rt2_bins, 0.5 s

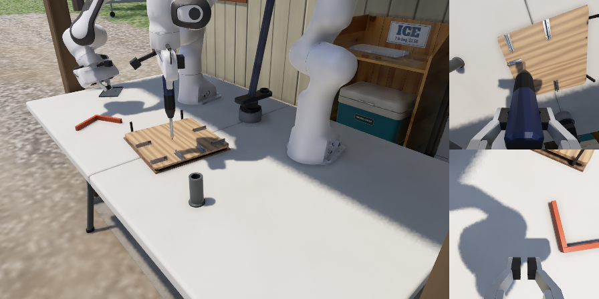R 434 -469 115, -24 59 -78, 92 38 1, 8. L 435 74 269, 1 -1 -100, -39 -92 0, 33. Camera 945 966 587, -56 -67 -48, -77 64 0

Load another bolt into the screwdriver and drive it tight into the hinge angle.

0 100 54 112 88 110 182 199 122 140 106 127 128 130 255
